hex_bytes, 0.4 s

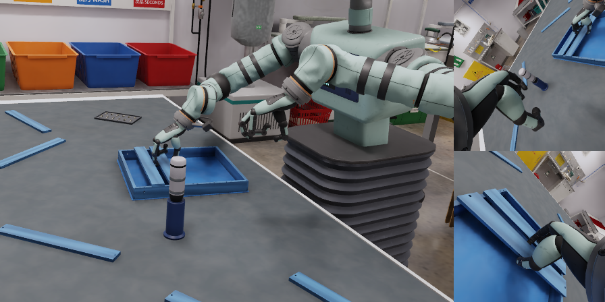R -128 526 1295, 0 100 -1, -94 -1 -34, 19, tips 13 18 104, 12 61 106, 5 38 53. L 106 340 998, -1 100 0, 100 1 5, 28, tips 13 -11 91, 13 -68 91, 5 -36 62. Base. Camera 567, 3 35 94, 100 -9 0

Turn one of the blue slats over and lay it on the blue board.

8008017E0800800800B867FF7EF7FF7FC825801800800800800800800800800800A62800800800800800800800800800800800800
